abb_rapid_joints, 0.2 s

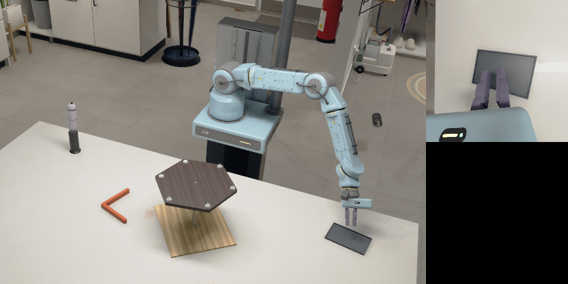R joints -78 71 -18 76 -76 24 -53, 423 607 70, 67 23 -71, 17 -97 -15, 12. Torso joints 589. Base. Camera 1850 564 1266, -79 -27 -56, -36 93 6
MoveAbsJ [-77.7,70.9,-18.4,75.7,-75.6,23.8,-53.2], vmax, fine, tool0;
g_MoveTo 12.0;
Set_torso [589.5];
Set_base [0.0,0.0,0.0];

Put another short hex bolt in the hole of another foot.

MoveAbsJ [-77.9,73.2,-18.6,72.9,-80.2,18.4,-58.2], vmax, fine, tool0;
